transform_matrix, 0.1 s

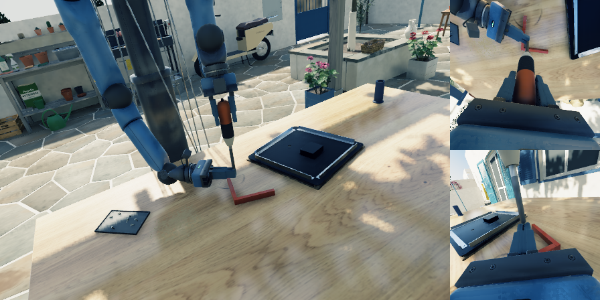R 495 36 834, 64 77 -1, 77 -64 1, 2. L 509 40 1025, 28 -11 -95, 38 93 1, 39. Base. Camera 1183 -272 1342, -80 35 -49, 47 87 -16
right matrix: -0.001 0.770 0.638 0.495 0.010 -0.638 0.770 0.036 1.000 0.007 -0.007 0.834; gripper: 0.002
left matrix: -0.883 0.377 0.280 0.509 0.362 0.926 -0.106 0.040 -0.300 0.008 -0.954 1.025; gripper: 0.039
base: 0.000 0.000 0.000

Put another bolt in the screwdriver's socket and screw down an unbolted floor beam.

right matrix: -0.006 0.770 0.638 0.495 0.006 -0.638 0.770 0.036 1.000 0.008 -0.001 0.836; gripper: 0.004
left matrix: -0.882 0.377 0.283 0.509 0.362 0.926 -0.106 0.041 -0.303 0.009 -0.953 1.025; gripper: 0.029
